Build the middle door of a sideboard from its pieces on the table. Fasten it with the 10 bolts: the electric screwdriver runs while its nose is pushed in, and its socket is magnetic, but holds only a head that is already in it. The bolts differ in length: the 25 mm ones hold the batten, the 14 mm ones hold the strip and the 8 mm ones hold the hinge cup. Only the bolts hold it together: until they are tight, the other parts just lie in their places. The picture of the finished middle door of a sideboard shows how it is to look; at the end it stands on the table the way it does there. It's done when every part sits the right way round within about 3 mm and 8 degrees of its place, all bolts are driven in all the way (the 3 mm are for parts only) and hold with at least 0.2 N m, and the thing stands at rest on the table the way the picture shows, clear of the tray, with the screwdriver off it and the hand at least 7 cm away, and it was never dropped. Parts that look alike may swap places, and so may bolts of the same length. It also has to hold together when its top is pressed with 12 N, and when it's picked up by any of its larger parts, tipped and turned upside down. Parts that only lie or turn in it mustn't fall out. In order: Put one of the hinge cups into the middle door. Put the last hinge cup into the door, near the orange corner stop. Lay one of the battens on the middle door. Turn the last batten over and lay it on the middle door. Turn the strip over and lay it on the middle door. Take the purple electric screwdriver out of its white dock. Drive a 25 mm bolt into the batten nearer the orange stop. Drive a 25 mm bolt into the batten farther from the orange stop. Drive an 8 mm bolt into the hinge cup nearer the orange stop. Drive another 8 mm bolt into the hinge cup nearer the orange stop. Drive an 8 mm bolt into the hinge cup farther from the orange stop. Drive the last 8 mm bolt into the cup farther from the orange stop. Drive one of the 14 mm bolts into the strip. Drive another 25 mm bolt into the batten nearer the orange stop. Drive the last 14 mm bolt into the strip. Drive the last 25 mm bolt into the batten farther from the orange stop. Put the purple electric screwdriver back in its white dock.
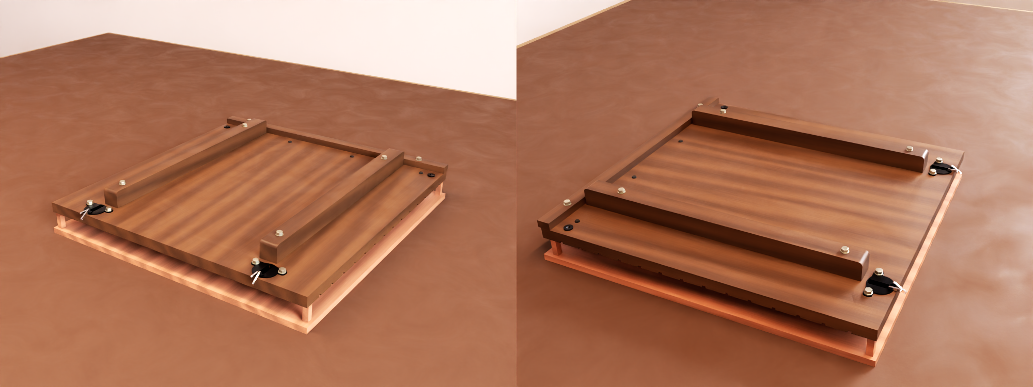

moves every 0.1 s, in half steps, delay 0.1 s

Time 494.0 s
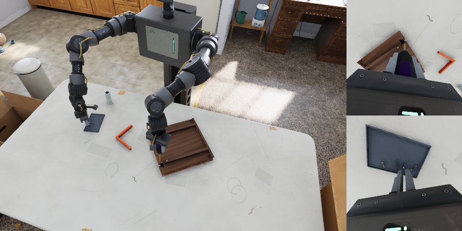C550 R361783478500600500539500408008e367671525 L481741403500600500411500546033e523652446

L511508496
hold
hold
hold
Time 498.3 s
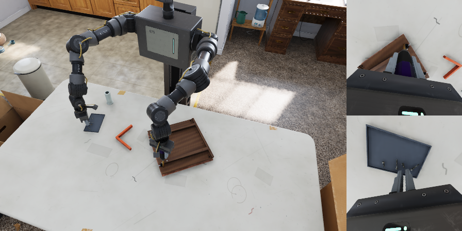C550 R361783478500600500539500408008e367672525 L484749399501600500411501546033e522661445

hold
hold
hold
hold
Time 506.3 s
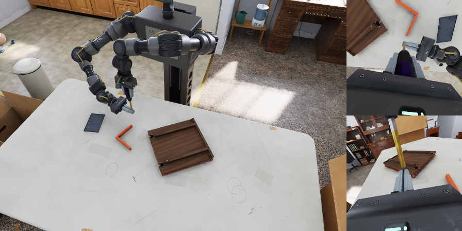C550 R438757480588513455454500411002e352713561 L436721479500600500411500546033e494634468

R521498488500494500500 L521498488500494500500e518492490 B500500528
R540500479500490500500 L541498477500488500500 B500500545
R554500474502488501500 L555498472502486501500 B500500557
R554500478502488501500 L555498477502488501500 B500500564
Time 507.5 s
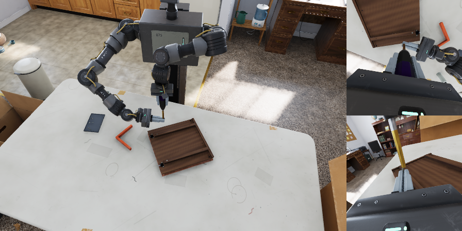C550 R484757464599513494493500400002e373713507 L482721463500600500400500506033e540633472

R475498506498506499500 L473496505
R495498502 L493496501500502500500
L503498499
hold
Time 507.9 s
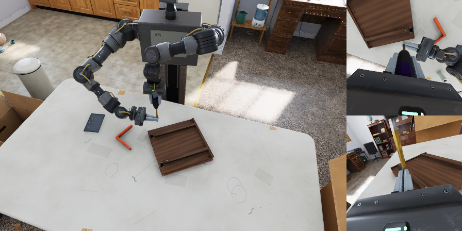C550 R476757465598513488488500401002e367713512 L474721464501600500401501512033e533633474

hold
hold
hold
hold
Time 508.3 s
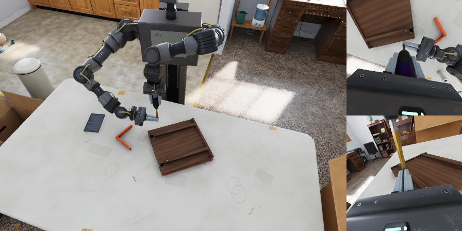C550 R476757465598513488488500401002e367713512 L474721464501600500401501512033e532634474

hold
hold
hold
hold
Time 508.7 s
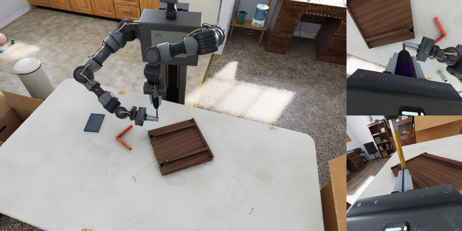C550 R477757465598513488488500401002e367713512 L474721464501600500401501512033e532634474

hold
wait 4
L504498502
L506500505
L508500506
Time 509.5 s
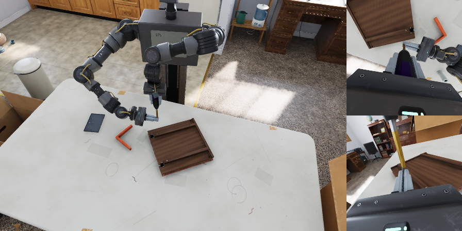C550 R477757465598513488488500401002e367713512 L475721464501600500401501512033e533634474

L506502505
L505504504
L503508503
L502510501
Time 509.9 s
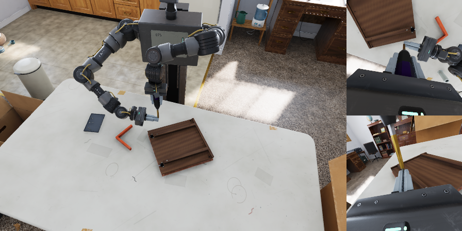C550 R477757465598513488488500401002e367713512 L476722465501600500401501512033e534634473

R500496500499500497500 L500510500
R500494500498500490500 L502510501
R502496501498500486506 L502510501
R502496501498500486500 L502510501
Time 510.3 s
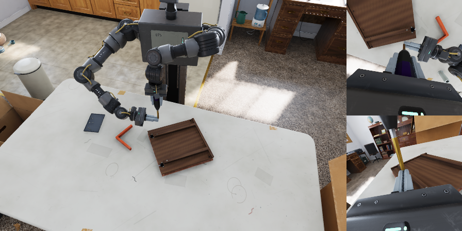C550 R476758466599510488488500401002e368714512 L476724465500600500401500512033e534635473

R502494501499500488500 L502510501
hold
hold
hold
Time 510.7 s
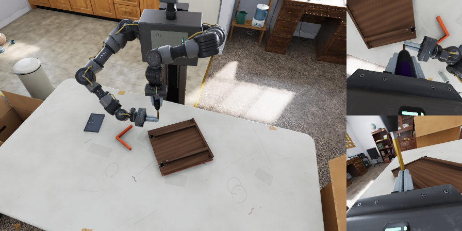C550 R477758465599504488488500401003e369717514 L476725465501600500401501512033e534636472

hold
hold
L501502503
L499502502
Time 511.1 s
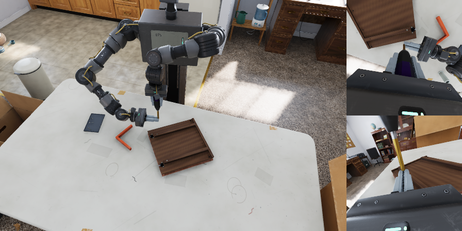C550 R477758466599504488488500401003e369717514 L476725465500600500401500512033e534636472

R500496500 L502496501
L502494501
L502494501
hold
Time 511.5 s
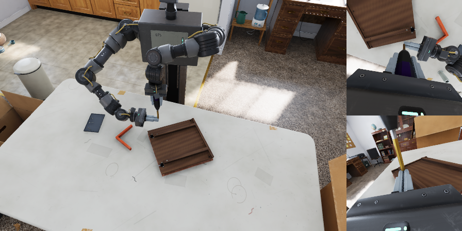C550 R477757465599504488488500401002e369717514 L476724465500600500401500512033e534635473

hold
hold
hold
hold
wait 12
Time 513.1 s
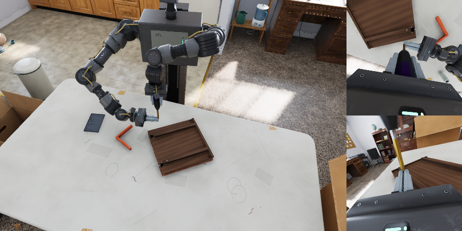C550 R477757465599503488488500401002e369717514 L476724465500600500401500512033e534635472

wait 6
R500500500500500500514
R500500500500500500512
hold
hold
hold
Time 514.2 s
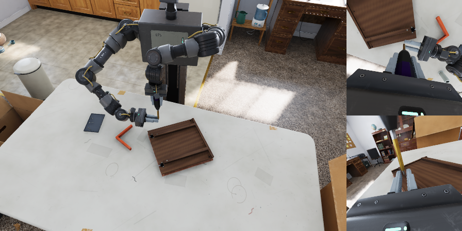C550 R477757465599503488488500401014e369717514 L476724465501600500401501512033e534635473

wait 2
R499498502
R489500504502500501500
R474500504505502502500 L502496501
R454504505519502507496 L507496503
R432510509536504512500 L519498507
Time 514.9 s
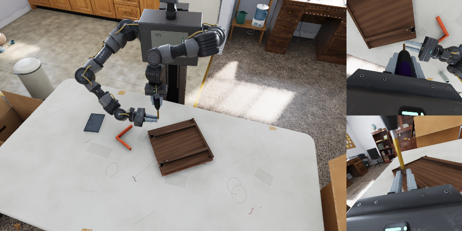C550 R474757466599504488488502401014e367716515 L476724465501600500401501512033e534635473

R419516514556508521497 L539504511
R407522517575514528500 L561510515
R401526519584522532500 L581518520
R397528519588528534500 L594522521
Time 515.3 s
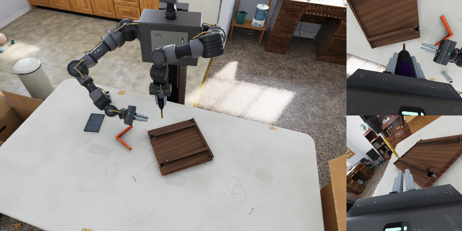C550 R458761468596523487479536409008e357707521 L483725467501600499401501512033e541635471

R399526520583534534500 L596524522e585508488
R401524519579538534500e470442522 L591524522
R399524520575544534500 L590524524
R395526518573552533500 L593524523
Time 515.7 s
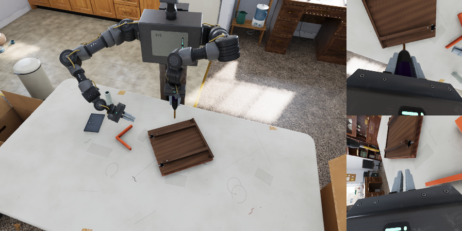C550 R437766472584553488449571452008e349695528 L503731471501600499401501512033e559638468

R392528521571558537500 L596526522502500501500
R392526521567564537500 L593528523e584518503
R391524518559568538500 L583526520
R388524519554574540500 L565524517
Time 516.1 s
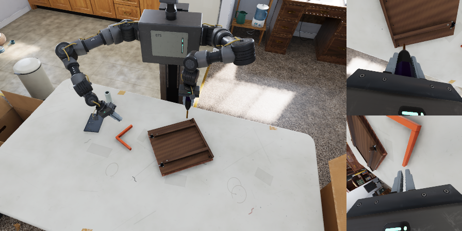C550 R414771476563577491425564516008e345687532 L522737476500600500401500512033e577642468

R386524518550578540500 L543520511
R386522518543580542500 L523514506
R389522517534582542500e500486496 L510508502
R392522519527582541500
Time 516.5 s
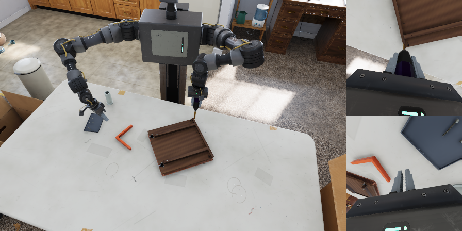C550 R391776480534594495438527574008e344683534 L532741479500600500401500512033e586646469

R404522518520574538500
R423522513514560533500
R446522508507542523500 L499498502
R472518503503522512500
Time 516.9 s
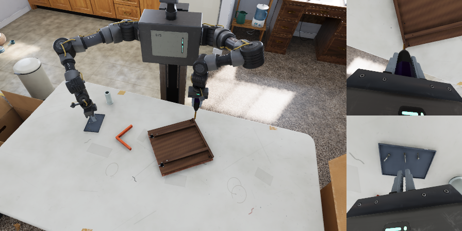C550 R371781483506600499481502598008e344683533 L533742479500600500401500512033e586646469

R488512501501508507500
R497506501501502503500
hold
R500500500
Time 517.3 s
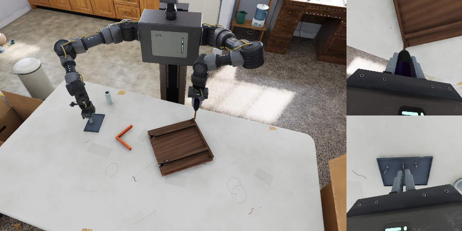C550 R367783484500600500491500600008e345684532 L533742479500600500401500512033e586647469

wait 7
L501498498
L502500496
L502502496
L501502494
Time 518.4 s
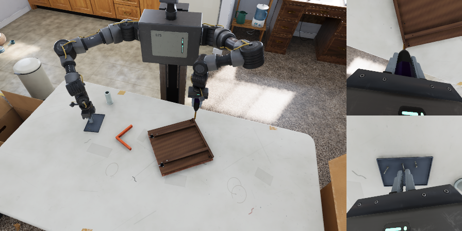C550 R367783484500600500491500600008e345684532 L533742478500600500401500513033e587647469

L501504494
L500506496
L499508497
L500508500
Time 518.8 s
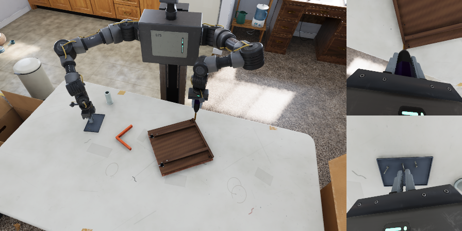C550 R367783484500600500491500600008e345684532 L533744477500600500401500512033e587648468

L500506500
L500506500
L500506500
L502506501
